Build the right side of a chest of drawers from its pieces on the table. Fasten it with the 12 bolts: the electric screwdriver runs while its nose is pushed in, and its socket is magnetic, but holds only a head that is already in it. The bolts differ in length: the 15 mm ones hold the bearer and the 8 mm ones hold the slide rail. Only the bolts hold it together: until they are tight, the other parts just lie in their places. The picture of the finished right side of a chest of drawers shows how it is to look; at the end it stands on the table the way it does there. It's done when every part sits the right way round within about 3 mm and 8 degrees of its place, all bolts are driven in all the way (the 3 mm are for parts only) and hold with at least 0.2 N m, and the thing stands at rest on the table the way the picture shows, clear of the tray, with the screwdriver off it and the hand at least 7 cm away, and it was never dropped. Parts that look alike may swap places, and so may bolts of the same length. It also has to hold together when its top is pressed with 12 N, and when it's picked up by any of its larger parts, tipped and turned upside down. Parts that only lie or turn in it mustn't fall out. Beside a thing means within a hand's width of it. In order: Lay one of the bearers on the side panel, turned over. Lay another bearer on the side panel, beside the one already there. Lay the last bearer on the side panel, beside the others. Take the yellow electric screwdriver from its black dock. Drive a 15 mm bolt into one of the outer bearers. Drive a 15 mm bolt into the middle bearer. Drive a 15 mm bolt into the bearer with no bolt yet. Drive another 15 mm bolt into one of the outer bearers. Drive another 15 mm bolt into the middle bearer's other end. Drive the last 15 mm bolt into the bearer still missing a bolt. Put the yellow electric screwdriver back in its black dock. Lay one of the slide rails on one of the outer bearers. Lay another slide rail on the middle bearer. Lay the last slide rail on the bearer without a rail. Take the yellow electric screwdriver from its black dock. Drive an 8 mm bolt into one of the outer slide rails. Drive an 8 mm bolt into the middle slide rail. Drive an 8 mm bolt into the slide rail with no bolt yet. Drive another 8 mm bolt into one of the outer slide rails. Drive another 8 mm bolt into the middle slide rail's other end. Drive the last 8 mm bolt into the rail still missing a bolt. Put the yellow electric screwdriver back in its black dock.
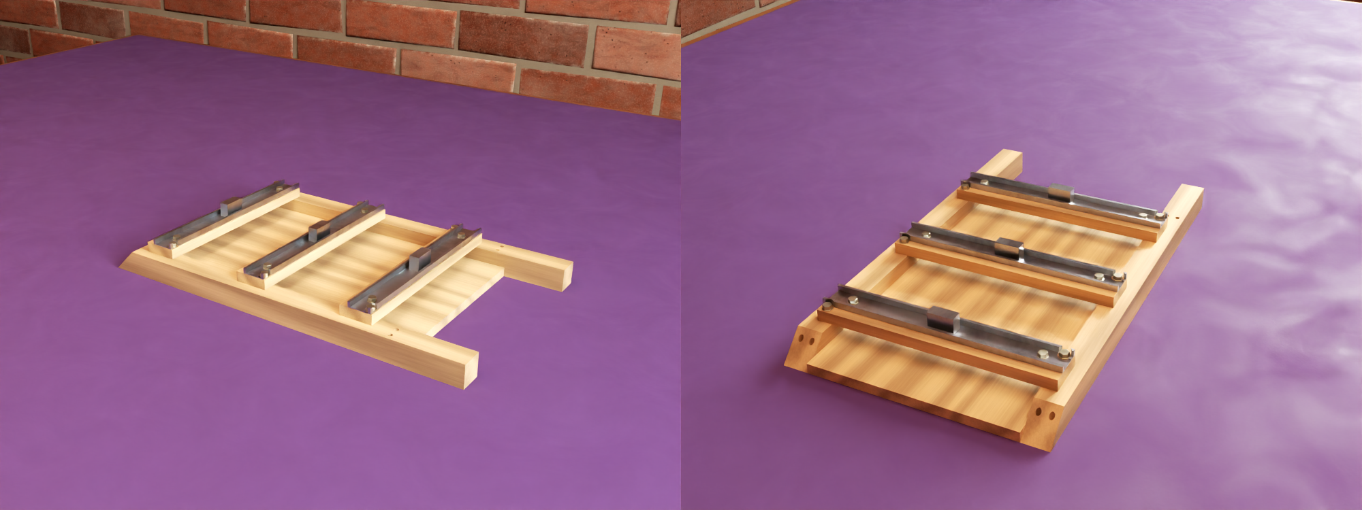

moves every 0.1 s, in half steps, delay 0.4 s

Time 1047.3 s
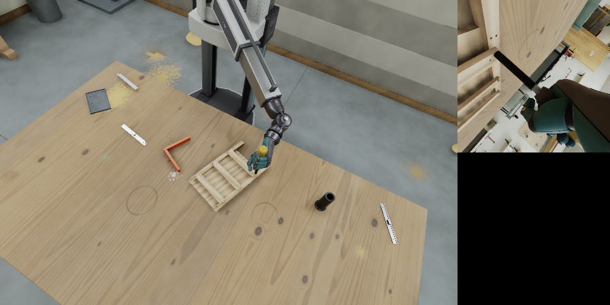C557 R534702369407512465536516408000t536565601i519531574m505529574r492526568l479527568e560680432

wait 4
R498504500
R498498500
R496494496504500502500
R491498483516500497500
R488506471528500494500
R488512467532498492500l502500485
R488516469533498490500
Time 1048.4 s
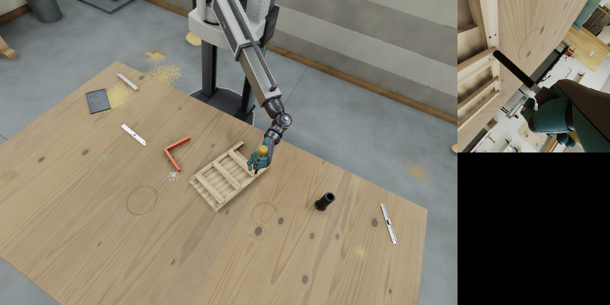C557 R534701369407512466536517408000t536565601i519531574m505529574r492526568l480528568e560679432

R486520469533500488500
R488516471529500490500
R493506480518498495500
R495494490i500499494
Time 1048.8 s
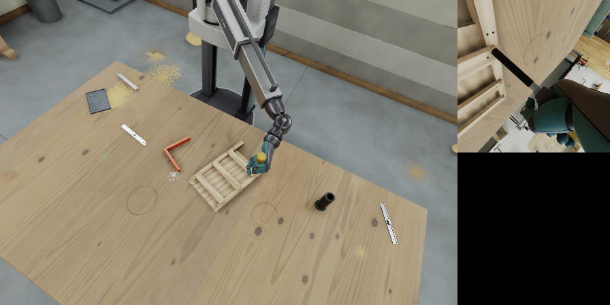C557 R533704363408525469538534414000t536565601i519531574m505529574r492526568l480527568e558672423

R496486494l503500485
R496486494
R498490498i501499494
hold
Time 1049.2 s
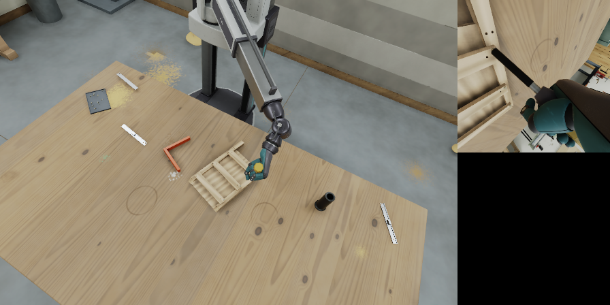C557 R531706359410533473540545420000t536565601i519531574m505529574r492526568l480527568e556668415

R498498500
Rr500500490
hold
hold
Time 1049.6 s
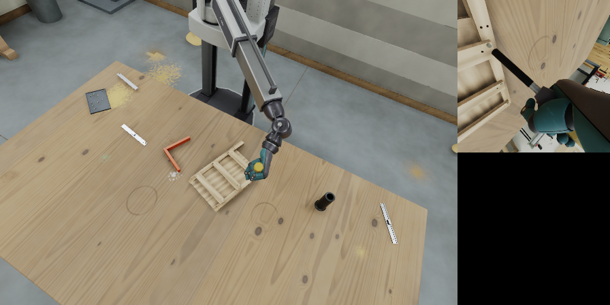C557 R531704358409532472540544420000t536565601i519531574m505529574r492526568l480527568e556667415

hold
hold
Rt498503499
hold
Rr500501491
hold
hold
hold
hold
hold
Rl503501485
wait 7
Ri502499494
Rt498502499l502500485
hold
hold
hold
Ri501499494
hold
Rr499502491
Rl503501485
hold
Rt498503498
Rr500501491
hold
hold
hold
Ri500499494
hold
Rt498502499
hold
Rl502500485
hold
hold
hold
Ri501499494
Rr501501490
hold
Rl503501485
hold
hold
hold
hold
Rr500500490
Ri502499494
hold
hold
Rr499501491
hold
hold
hold
Rt499502499i501499493
hold
hold
Rl502501486
Rr500501491
hold
hold
Ri500499493
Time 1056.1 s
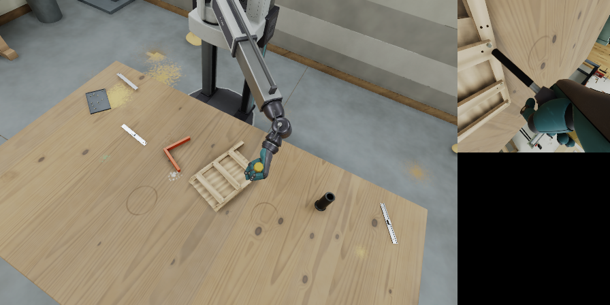C557 R531704358409532472540544420000t536566601i519532574m505529574r492526568l480527568e556667415

hold
hold
hold
Rt498502499
hold
Ri501499494
Rr501501491
hold
hold
hold
hold
hold
Rr500501490l502500485
hold
hold
Rt498503499r499501491
Rl503501485
hold
hold
hold
hold
hold
hold
hold
Rr500502491
hold
hold
hold
Rr500501490
Rt498502499l502500485
hold
hold
hold
hold
hold
hold
hold
hold
hold
Rl503501485
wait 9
Ri502500494
hold
hold
Rt498503498i501499494
Rl502500485
Rr501500490
hold
hold
Rt498502499
Rr500501490
hold
hold
hold
hold
Ri500499494r499501490
hold
Rl503501485
hold
hold
hold
Rt498502500
hold
Rr500501490
Rt498502499i501498494
hold
hold
Rl502500485
hold
Rt498503498
hold
hold
Ri502499494
Rl503501485
hold
Rr501502491
hold
hold
hold
hold
Rr500501490
Rt499503498
Ri501500493r499501490
hold
hold
hold
Rt498502499
Ri500499494
hold
hold
Rl502500485
hold
hold
Ri501499494r500501490
hold
Rt498502500
hold
hold
Rl503501485
hold
hold
hold
Rt498503498
hold
hold
hold
hold
hold
hold
hold
Rr501501490
hold
Rl502500485
Rr500501490
hold
hold
hold
hold
hold
hold
hold
Rr499501490
Ri502498494
Rl503501485
hold
Rr500501490
Ri501499494
hold
hold
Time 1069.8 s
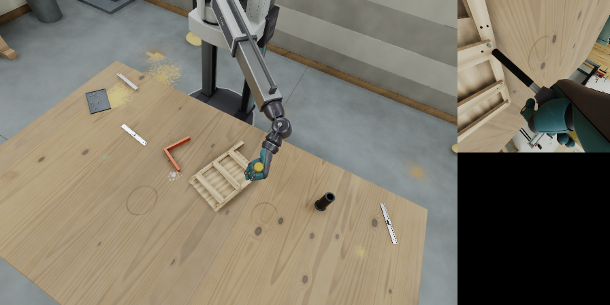C557 R531704358409532472540544420000t536565602i519532574m505529574r492526568l480527568e556667415

hold
hold
hold
hold
hold
Ri500499493
hold
Rl502501486
hold
hold
hold
hold
hold
Ri501499494r501501490
hold
hold
Rr500501490
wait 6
Rl502500485
hold
Ri502500494
hold
Rr499501490
Rl503501485
hold
hold
Ri501499493
Rt498502498r500501490
hold
hold
hold
hold
hold
Rl502500485
Rt499502500i500499493
hold
hold
hold
hold
Rt498502499
Ri501499494
hold
hold
hold
Rl503501485
Rr501501490
hold
hold
hold
hold
Rr500501490
hold
hold
hold
Rr499501490
hold
hold
hold
Rl502500485
Rt498503498i502498494
hold
hold
hold
Rr500501490
Rt498502499
Ri501499494
hold
hold
Rl503501485
hold
Ri500499493r501501490
hold
hold
hold
hold
R498496500
R490482503502502498500r500500490
R478466505
R459466516504502498500
R440476532508504498500i501499494
R422488543510506497500r499501490
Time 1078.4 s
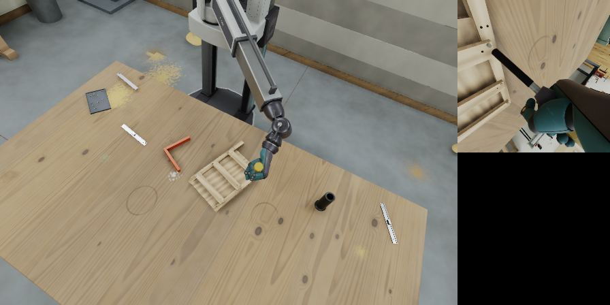C557 R531704358409532472540544420000t536565601i519531573m505529574r492526568l480528568e555666415

R415500547510506497500
R407508548512506497500
R403510548512506497500l502500485
R401508548512506497500
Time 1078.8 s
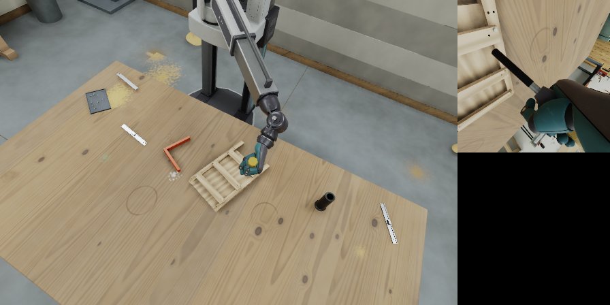C557 R521698363409534476539547421000t536565601i519531574m505529574r492526568l480528568e546660419

R401506550512506497500i501500494r500501490
R403502552512506497500
R401500554512508497500
R401500554512508497500
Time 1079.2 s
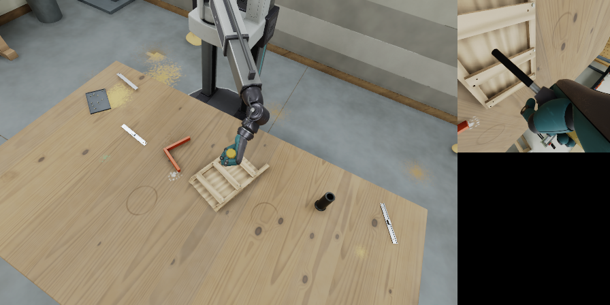C557 R502700373409537482536553423000t536565601i519531574m505529574r491526568l480527568e529659426

R401504554512506497500t498503499
R403508550512506497500l503501485
R403510548512506497500
R405510548512506497500
